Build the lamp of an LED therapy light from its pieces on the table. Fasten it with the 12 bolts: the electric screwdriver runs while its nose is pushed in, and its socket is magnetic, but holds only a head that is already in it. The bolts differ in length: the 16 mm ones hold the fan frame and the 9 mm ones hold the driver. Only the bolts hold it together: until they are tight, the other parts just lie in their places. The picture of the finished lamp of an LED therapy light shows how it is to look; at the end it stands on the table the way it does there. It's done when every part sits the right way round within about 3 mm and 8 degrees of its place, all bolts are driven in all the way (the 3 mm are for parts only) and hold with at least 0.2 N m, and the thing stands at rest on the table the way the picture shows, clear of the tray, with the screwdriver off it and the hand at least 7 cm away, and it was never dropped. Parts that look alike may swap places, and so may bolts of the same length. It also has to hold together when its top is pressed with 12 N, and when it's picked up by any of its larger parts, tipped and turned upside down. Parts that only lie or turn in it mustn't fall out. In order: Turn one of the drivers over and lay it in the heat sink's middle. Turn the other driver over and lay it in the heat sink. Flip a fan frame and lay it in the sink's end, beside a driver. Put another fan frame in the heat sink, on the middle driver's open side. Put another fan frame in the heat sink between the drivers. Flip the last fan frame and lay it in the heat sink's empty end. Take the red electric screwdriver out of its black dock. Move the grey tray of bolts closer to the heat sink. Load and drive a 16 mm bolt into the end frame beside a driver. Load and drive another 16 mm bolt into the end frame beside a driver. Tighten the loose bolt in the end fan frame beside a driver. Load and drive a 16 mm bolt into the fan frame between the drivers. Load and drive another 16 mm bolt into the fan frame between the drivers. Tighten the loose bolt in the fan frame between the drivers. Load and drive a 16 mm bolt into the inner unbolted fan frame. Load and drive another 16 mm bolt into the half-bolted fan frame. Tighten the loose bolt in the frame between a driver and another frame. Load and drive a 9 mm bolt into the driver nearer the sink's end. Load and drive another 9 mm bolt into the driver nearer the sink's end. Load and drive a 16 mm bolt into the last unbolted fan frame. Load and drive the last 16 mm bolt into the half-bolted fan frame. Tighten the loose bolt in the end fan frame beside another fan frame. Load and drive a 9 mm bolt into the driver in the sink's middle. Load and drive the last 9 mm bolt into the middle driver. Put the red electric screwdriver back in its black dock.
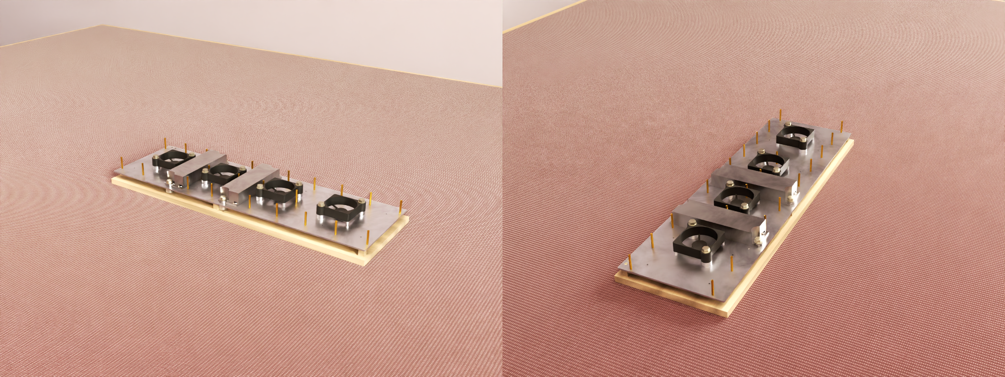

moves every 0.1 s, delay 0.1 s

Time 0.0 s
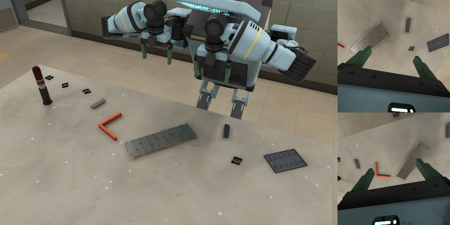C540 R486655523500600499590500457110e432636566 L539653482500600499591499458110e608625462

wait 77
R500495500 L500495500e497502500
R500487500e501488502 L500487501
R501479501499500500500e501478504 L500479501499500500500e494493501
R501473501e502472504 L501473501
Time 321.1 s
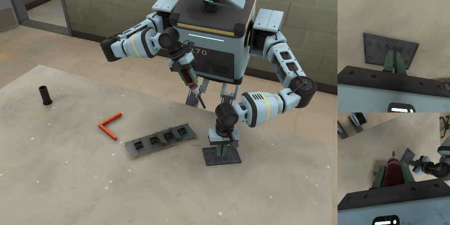C540 R524672503545587479570451449037e434652547 L552724449501600501400501493006e625660471

L499506501499496500500
L499506500499497500500e499499499
L499506501500498500500
L500505500
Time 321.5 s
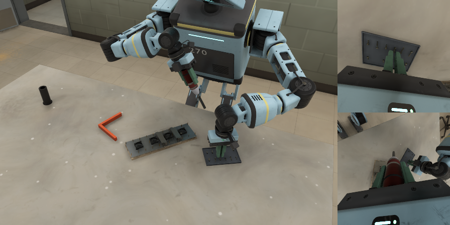C540 R524672503545587479570451449037e434653547 L552727449501600500401501488006e624661471

L500506500500499500500
L500506500
R500499500 L500506500
L500505500
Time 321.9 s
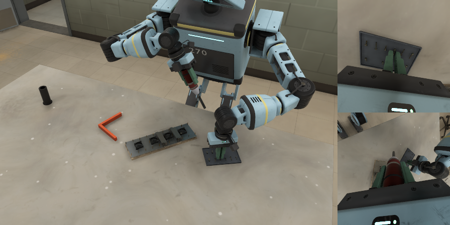C540 R524672503545587479570451449037e434653547 L552729449501600500401501487006e624662472

hold
L500500500
hold
hold
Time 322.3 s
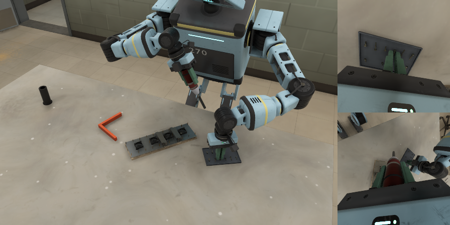C540 R524672503545587479570451449037e434653547 L552730449501600500401501487006e624662472

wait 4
L500500500500500500494
hold
hold
hold
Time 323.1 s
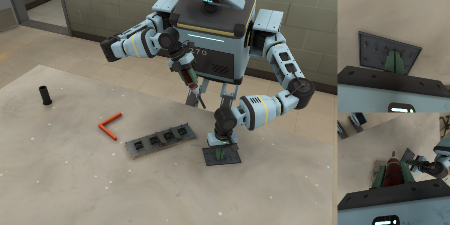C540 R524672503545587479570451449037e434653547 L552730449501600500401501487002e624662472

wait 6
L500499500
L500492500
L500482500
L500473502501503502500
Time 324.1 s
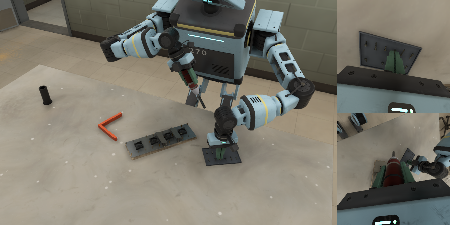C540 R524672503545587479570451449037e434653547 L552727449501600500401501487002e624661471

L499469505501508504500
L498477514502519508500
L498490522503530512500
L498497526502534515500
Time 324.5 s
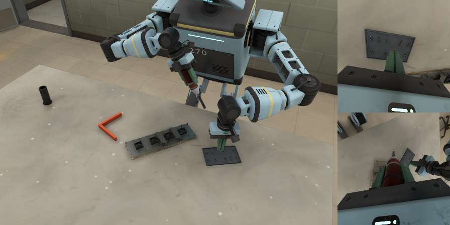C540 R524672503545587479570451449037e434653547 L551717453492600503401492507002e631658472

L498496527501535517500
L498496528499535518500
L498497528497534519500
L498497527495533519500e524502511
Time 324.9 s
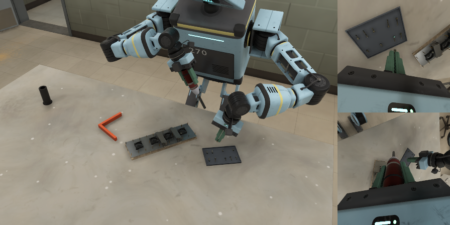C540 R524672503545587479570451449037e434653547 L550715465472595513423469555002e642660477

L497496527493533520500
L497496527491532521500
L498495527490531522500
L499495527488530522500
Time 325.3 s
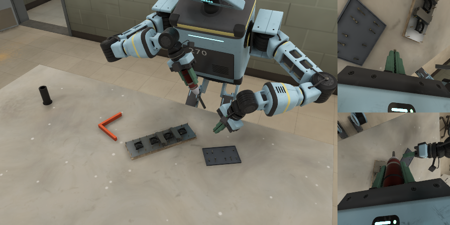C540 R524672503545587479570451449037e434653547 L549714477452585521469461587002e652662482

L499496526486529523500
L499496526485527524500
L498495526484525524500
L494492524485521521500
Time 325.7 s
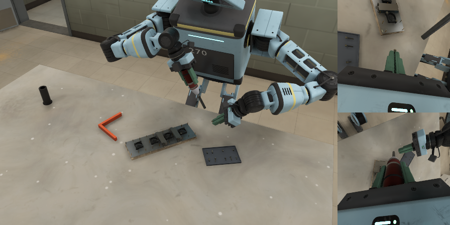C540 R524672503545587479570451449037e434653547 L548712489436571529520479596002e660664489

L489488521488516516500
L487488514493509509500e496500498
L490492508
L494496504499501501500
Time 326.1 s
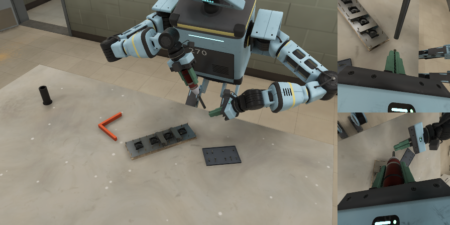C540 R524672503545587479570451449037e434652547 L544707496428562532541499591002e659665489

L497498503
L498498502
hold
hold
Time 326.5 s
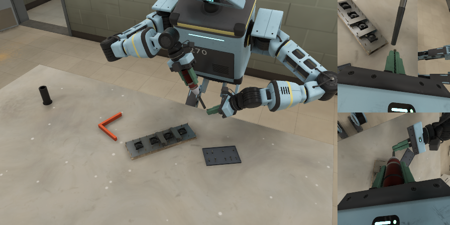C540 R524672503545587479570451449037e434652547 L542706497428561533541500591002e658665489

L500499500
hold
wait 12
L499500500
L498499498
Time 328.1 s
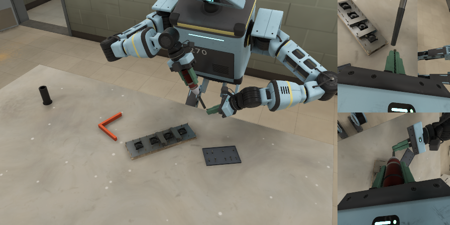C540 R524672503545587479570451449037e434652547 L542706497428561533541500591002e658665488

L497498497
L497498497
L497497498
L498495499
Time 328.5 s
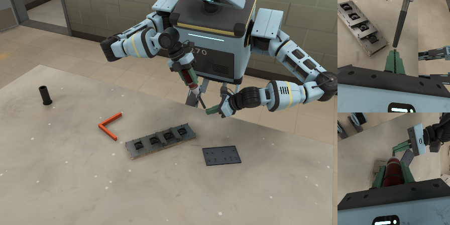C540 R524672503545587479570451449037e434652547 L541705496428561533541500591002e657665488

L498495500
L498496501
L498496501
L498495501
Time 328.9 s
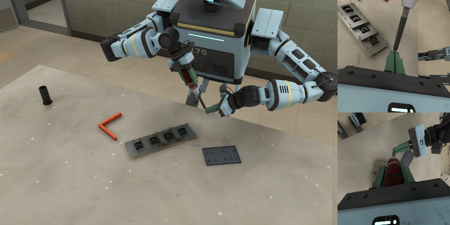C540 R524672503545587479570451449037e434652547 L540704496428562532541500591002e656665487

L498494501
L497494502
L497494502
L496494502
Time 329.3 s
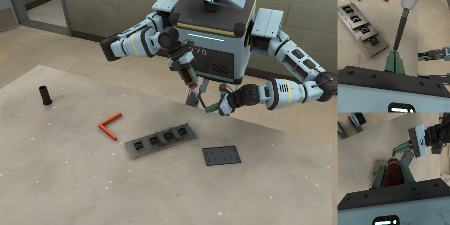C540 R524671503546587479570451449037e434652547 L540702496429562532541499591001e656665486

hold
hold
hold
hold
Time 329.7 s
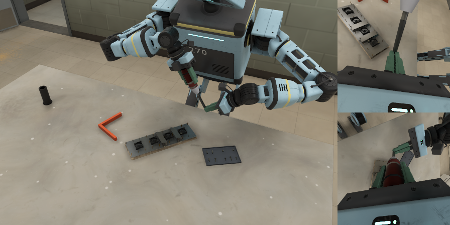C540 R524671503546586479570450449037e434652547 L539702497429562532541500591001e656665486

hold
L500499501
L501501501
L501502500
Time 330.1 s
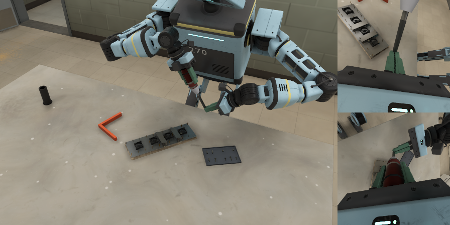C540 R524671503546586479570450449037e434652547 L540702497429562532541500591001e656665486

L501503500
hold
hold
L501500500
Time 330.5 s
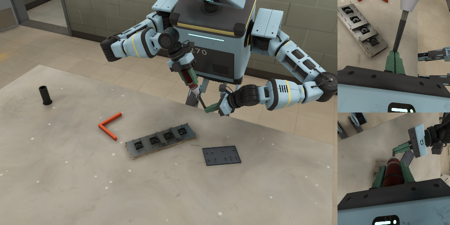C540 R524672503546586479570451449037e434652547 L540703497428561532541500591001e656665487

hold
hold
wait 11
L500501500500500500514
L500501500500500500510
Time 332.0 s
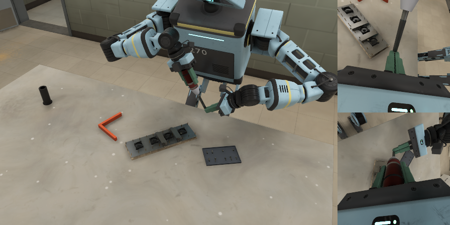C540 R524672503546586479570451449037e434652547 L540703497428561532541500591001e656665487

hold
hold
R499498500 L501499499
R494497497500499502500 L504499496500499500500
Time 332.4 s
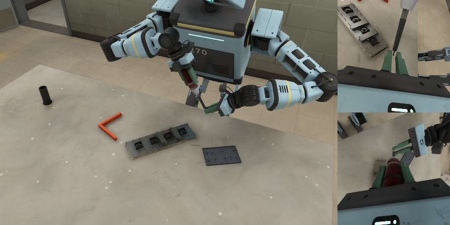C540 R524672503545587479570451449037e434652547 L540703496428561533541500591011e656665487

R487497491501499505500 L503500491500497499500
R480501480503497509500 L488505486499494498500
R474507471504495513500 L470511482499491497500
R470511465504495516500 L460516480499489497500
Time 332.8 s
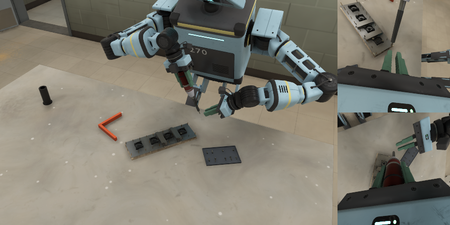C540 R516673495534593485579463450037e436648544 L535705491427564526533499594011e652667485

R469511463504495517500 L457518479499488497500e460514482
R470510464505494517500 L457517479499488497500
R471510467505494516500 L459516480499488498500
R473508472504495514500 L465514483499490499500
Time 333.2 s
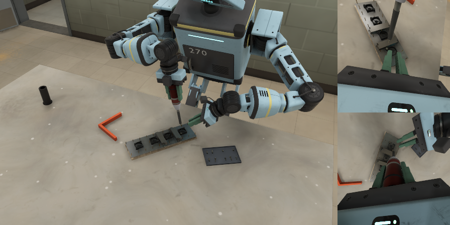C540 R502678480511599495589488456037e444643537 L517713482427567513516499599011e634674478

R478508478504496511500 L472513487499491499500
R486507486502497508500 L479508490499493500500
R493507493 L486504493499496500500
R497504498500500502500 L494502496
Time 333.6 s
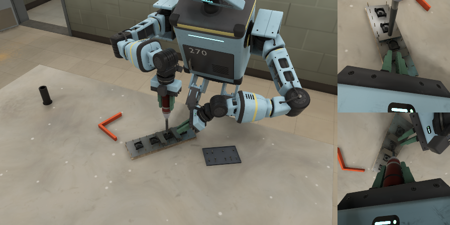C540 R496682473499600499591500459037e449641534 L507717477426568505507500600011e625678478

L498500499500499500500
hold
hold
hold
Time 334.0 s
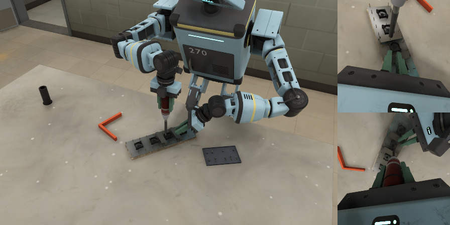C540 R495682473499600499591501459037e449641533 L506717477426568504506500600011e624678478

hold
hold
hold
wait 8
R500499500 L500501500500500500489
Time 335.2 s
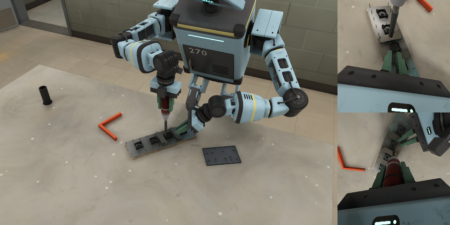C540 R495682473499600499591501459037e449641533 L506717477426568504506500600011e624678478

R501502500 L500505501
R502505499 L500509501500501500500
R502505499 L500510501
R501502500 L500508500
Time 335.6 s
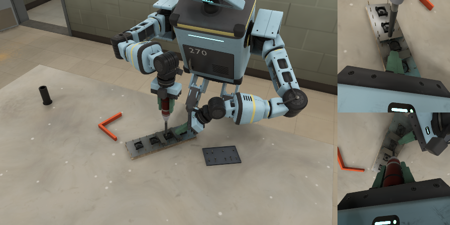C540 R496684473499600499591501459037e449642533 L506720477426568505507500600000e624679478

R500501501 L500505500
R500502501
R500502500 L500500500
hold
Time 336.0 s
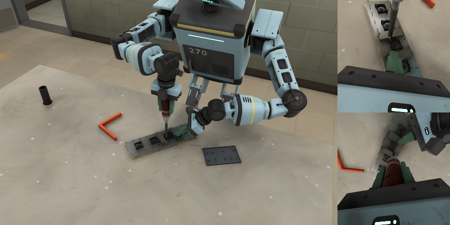C540 R496686473499600499591501459037e449643533 L506721477426568505507500600000e624680479

R500499500
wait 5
L500501500
L500503500
L500504500
L500505500
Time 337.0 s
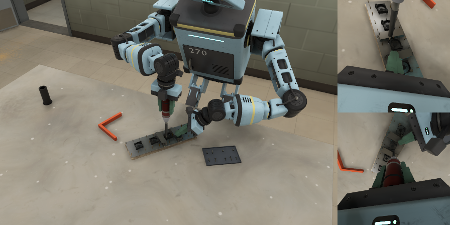C540 R496686473499600499591501459037e449643533 L506722477426567505507500600000e624680479

hold
L501504501
hold
hold
hold
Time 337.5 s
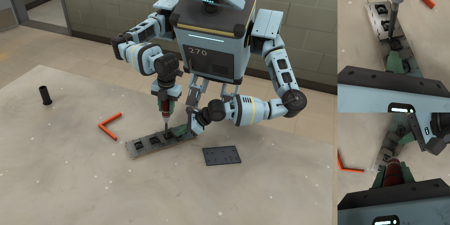C540 R496686473499600499591501459037e449643533 L506722477426567505507501600000e624680479

hold
Le499513508
hold
hold
hold
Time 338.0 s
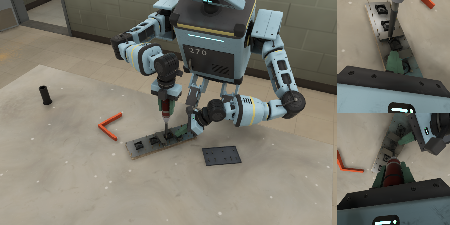C540 R496686473499600499591501459037e449643533 L506722477426567505507501600000e624683481

hold
hold
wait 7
R500499500
hold
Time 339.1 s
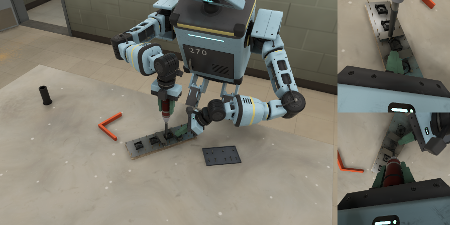C540 R496686473499600499591501459037e449643533 L506722477426567505507501600000e624683481

R500500500
R500501500
R500502500
R500502500
R500503500
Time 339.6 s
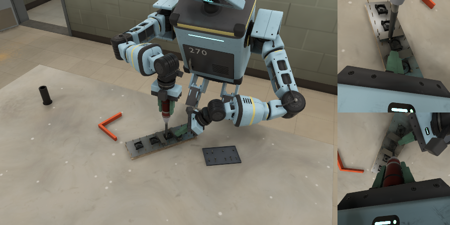C540 R496687473499600499591501459037e449643534 L506722477426567505507501600000e624683481

R500503500
R500503500
hold
hold
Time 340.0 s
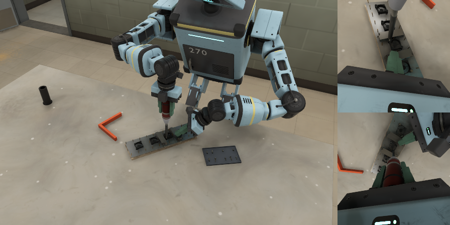C540 R496688473499600499591501459037e449644534 L506722477426567505507501600000e624683481

hold
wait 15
R501500500
R501501500
R501502500
